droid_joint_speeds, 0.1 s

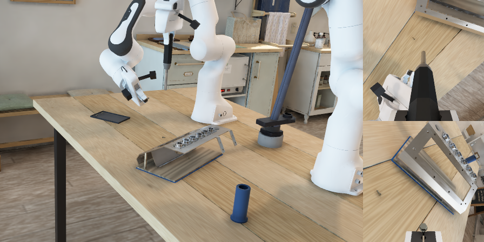R joints -75 26 62 144 39 61 -16, 439 -284 150, -22 87 -44, 52 49 70, 2. L joints 36 16 24 89 -7 76 11, 411 -180 395, 0 0 -100, 77 64 0, 28. Camera 1229 1119 595, -54 -78 -31, -83 55 8

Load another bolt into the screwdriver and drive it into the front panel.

[0.20, -0.02, -0.13, 0.03, 0.37, 0.27, 1.37, 1.00, 0.00, 0.00, 0.00, 0.00, 0.00, 0.00, 0.00, 1.00]
